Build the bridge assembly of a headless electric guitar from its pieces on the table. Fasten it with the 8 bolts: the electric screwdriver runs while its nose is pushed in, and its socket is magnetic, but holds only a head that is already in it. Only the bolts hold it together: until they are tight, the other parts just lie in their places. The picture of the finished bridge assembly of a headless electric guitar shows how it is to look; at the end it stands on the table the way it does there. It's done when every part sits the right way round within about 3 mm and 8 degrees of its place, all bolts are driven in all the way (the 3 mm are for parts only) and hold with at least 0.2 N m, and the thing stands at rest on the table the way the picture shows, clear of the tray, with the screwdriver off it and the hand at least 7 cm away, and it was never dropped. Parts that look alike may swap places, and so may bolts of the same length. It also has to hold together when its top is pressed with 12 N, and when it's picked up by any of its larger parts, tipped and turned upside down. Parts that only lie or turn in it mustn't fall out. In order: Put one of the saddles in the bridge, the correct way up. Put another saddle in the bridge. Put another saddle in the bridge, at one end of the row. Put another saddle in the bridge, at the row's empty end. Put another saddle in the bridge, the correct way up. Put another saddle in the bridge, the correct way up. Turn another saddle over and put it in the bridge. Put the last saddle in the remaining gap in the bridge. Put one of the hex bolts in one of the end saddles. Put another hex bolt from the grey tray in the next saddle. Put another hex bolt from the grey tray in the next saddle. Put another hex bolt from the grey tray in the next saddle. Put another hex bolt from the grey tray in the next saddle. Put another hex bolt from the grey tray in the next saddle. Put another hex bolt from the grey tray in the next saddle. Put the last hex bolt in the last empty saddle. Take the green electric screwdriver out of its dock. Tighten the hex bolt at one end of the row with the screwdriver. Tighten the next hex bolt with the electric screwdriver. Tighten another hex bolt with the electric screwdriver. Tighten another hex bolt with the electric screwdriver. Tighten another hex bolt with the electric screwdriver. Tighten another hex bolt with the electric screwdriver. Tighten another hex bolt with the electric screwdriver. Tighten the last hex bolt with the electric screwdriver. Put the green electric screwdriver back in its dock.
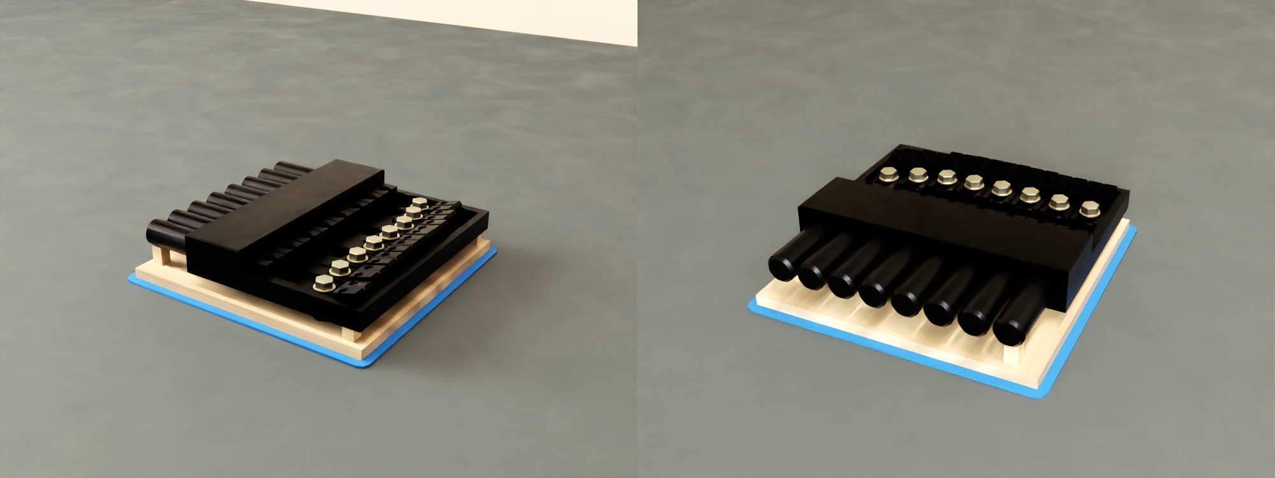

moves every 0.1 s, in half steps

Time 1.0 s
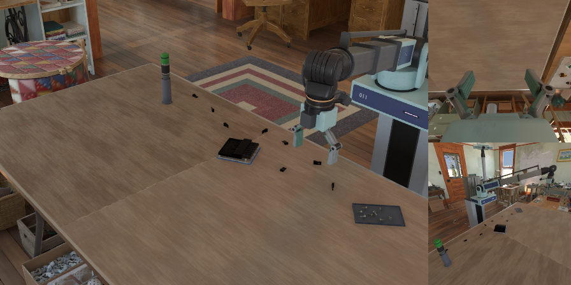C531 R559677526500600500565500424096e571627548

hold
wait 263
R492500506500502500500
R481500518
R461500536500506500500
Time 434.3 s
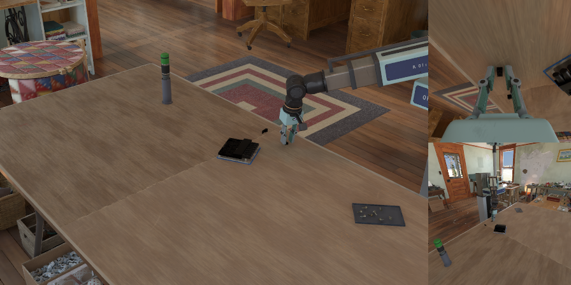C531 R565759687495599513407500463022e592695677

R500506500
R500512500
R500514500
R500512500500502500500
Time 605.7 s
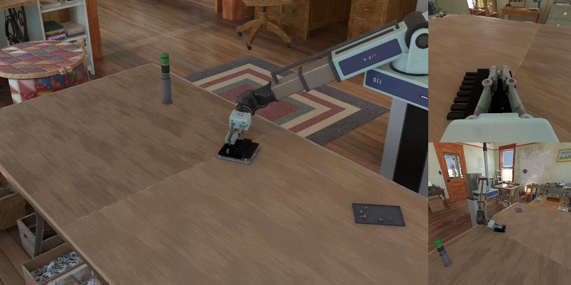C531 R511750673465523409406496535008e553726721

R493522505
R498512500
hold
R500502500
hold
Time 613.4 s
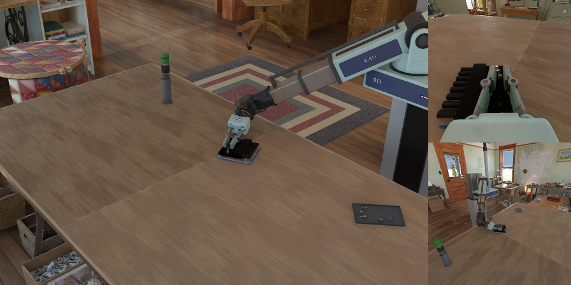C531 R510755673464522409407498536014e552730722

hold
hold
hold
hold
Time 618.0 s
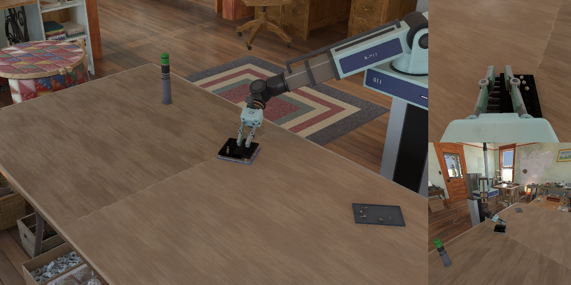C531 R525747661471551419405498533017e563710708

R587488425544496486496
R590488422544494486500
R594490419544494486500
R597494417544494486500
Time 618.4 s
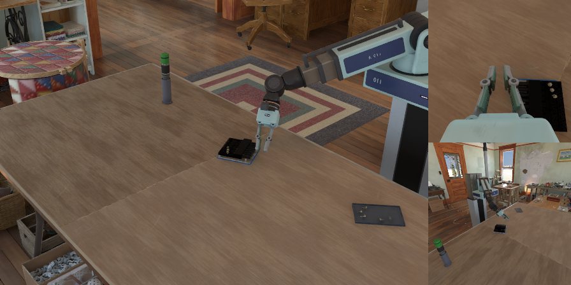C531 R540745647479573435404498529015e574697691

R600496414544494487500
R602496413544494487500
R604496413541494489500
R606498413540494489500
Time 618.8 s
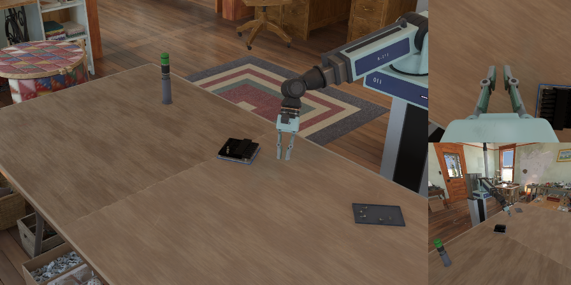C531 R557744632487588455403498525015e586688670

R606500413535494490500
R606500411533494489500
R606502411531492491500
R604502411530492493500
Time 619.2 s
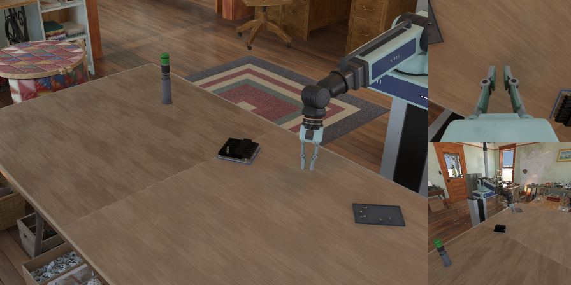C531 R576744617493596473402499521015e598684649

R604504411528492494500
R604506411526494494500
R604508411522494495500
R604508413520494494500
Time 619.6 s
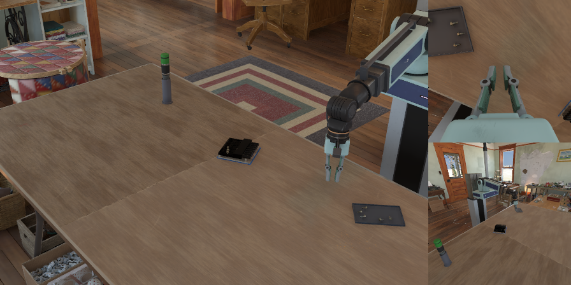C531 R593745602496599488402498517015e610684630

R604510413517492496500
R606512413515492495500
R606514413512492494500
R604518413509492496500
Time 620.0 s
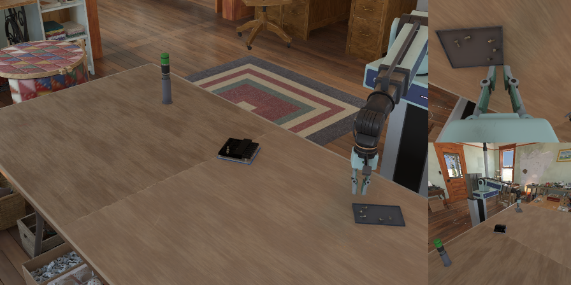C531 R611747587499600497401499513015e622685612

R602524414507492495500
R599532418505494497500
R585538431503494497500
R568542446
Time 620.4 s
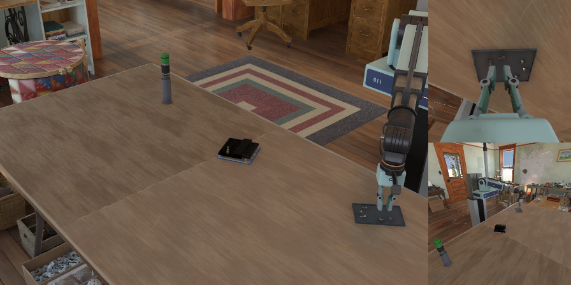C531 R627753574500600501400500509015e635689598

R542540467
R522534483
R508522494
hold
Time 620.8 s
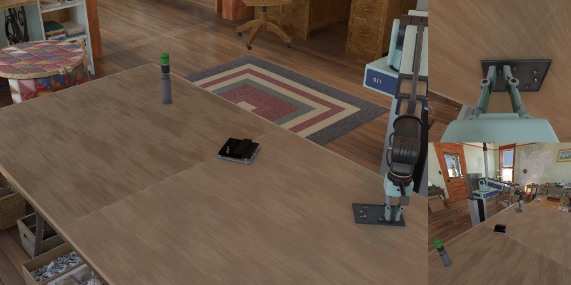C531 R631758570500600500400500508015e639694593

hold
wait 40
R500502500
R500506502498498500500
R500510502
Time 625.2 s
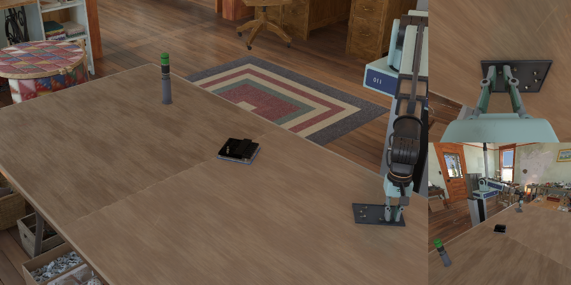C531 R631759570501600500400501508015e638695593

R500512502
R500512500
R500510500
R500508500
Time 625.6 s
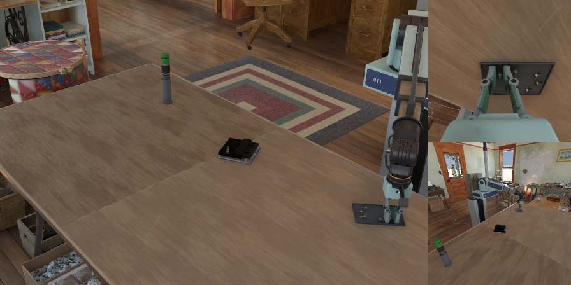C531 R631761571501600499400501507015e638697594

hold
hold
R500502500500500500492
hold
hold
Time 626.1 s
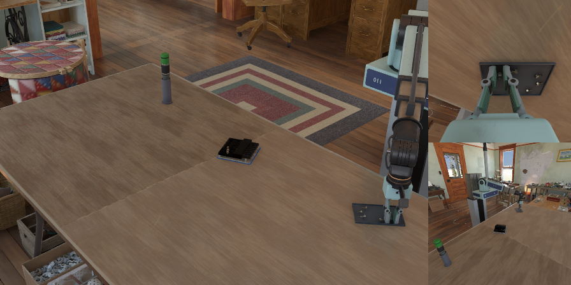C531 R631761571501600499400501507008e638697594

hold
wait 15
R500500500
R500490500
R497474503
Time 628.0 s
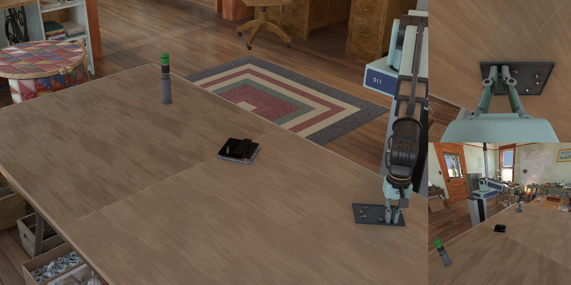C531 R631760571501600499400501507008e638697594

R480458518
R459450538500502502500
R434454557498504502500
R416462571497506503500
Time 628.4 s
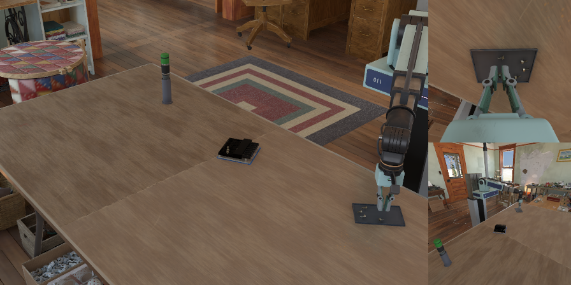C531 R624752577500600499400500509008e634690599

R406470579495508503500
R401476584493508503500
R400480586491508504500
R400484588488506506500
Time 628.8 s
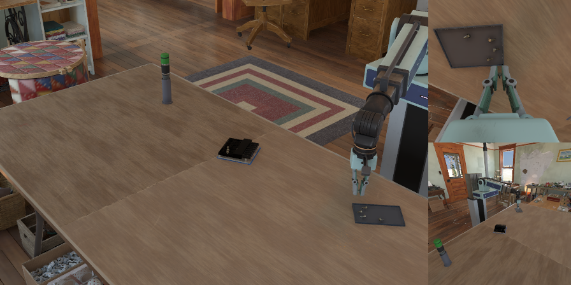C531 R607748591499600494401499513008e622686614

R398486586486506507500
R398488586484506507500
R398488586482508506500
R398488586480508508500
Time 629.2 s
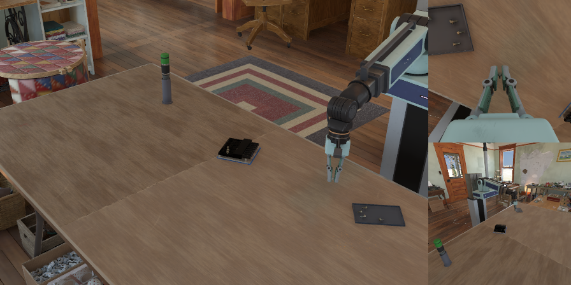C531 R590746606495599484402498517008e610684631

R400490586478508507500
R400492586475506509500
R400494588473506510500
R398496587471506512500
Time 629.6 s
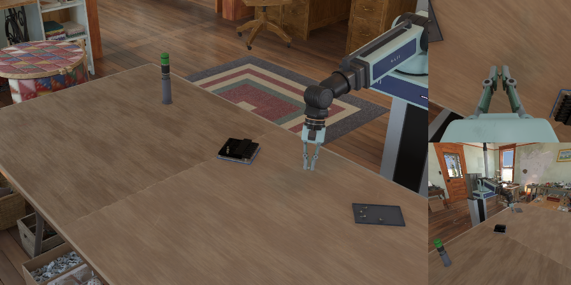C531 R573745621490595470402497521008e599685649

R398496587469506511500
R400496588466506513500
R399496590464506512500
R401498590462506514500
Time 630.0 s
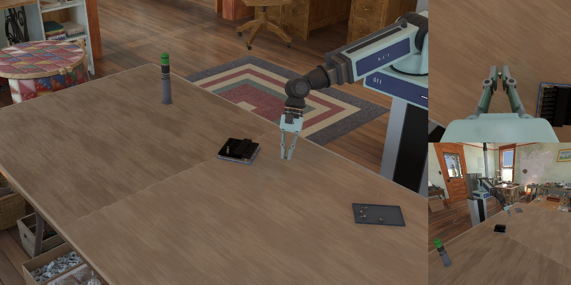C531 R555744636483586452403495525008e589688669

R402500588460506515500
R404504587460504515500
R405504585459504517500
R407504583457504517500
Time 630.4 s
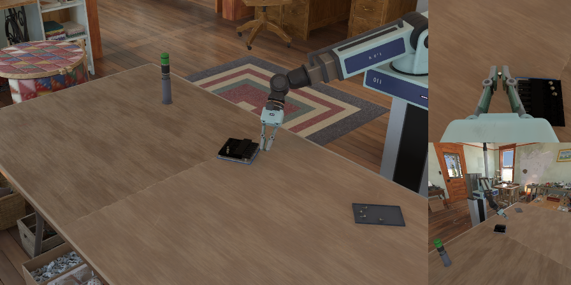C531 R539745651475570433405494529008e578695689

R412506580457504517500
R417508577457504517500
R420510574457504517500
R422512570459502517500
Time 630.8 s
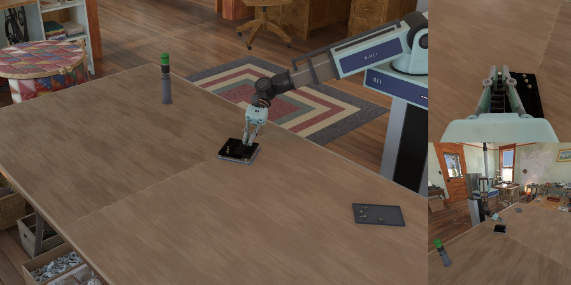C531 R525746664468548418406493533008e568707707

R427514567459502517500
R433516561462502516500
R445520551468502513500
R458524540475502511500
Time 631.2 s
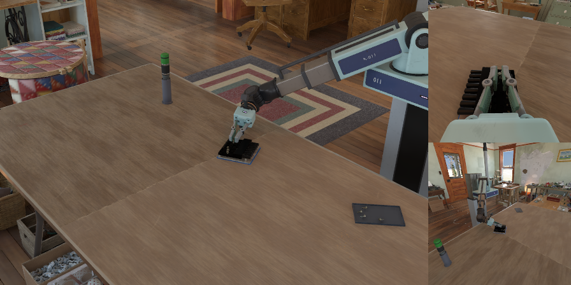C531 R514749674463527411407492536008e558721721

R474526525484500507500
R487528511
R495522505498500502500
hold
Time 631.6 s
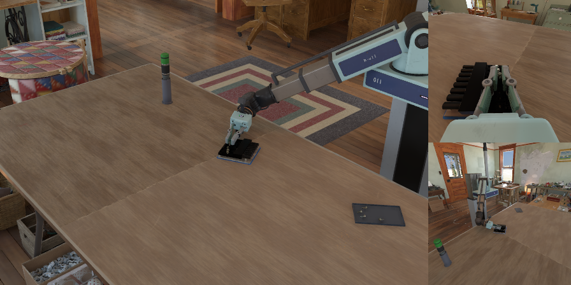C531 R512753676463521410407491536008e554729724

hold
hold
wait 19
R502504500498498502500
R502506500
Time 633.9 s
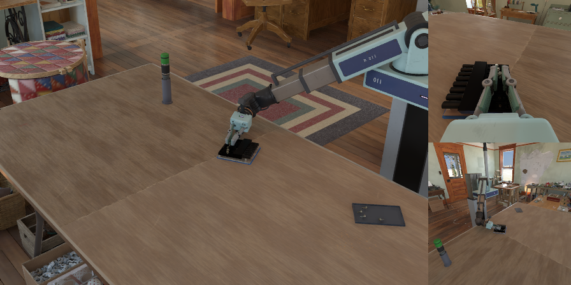C531 R512754676463521410407491536008e554730724

R502506500
R500504500
R500504500
hold
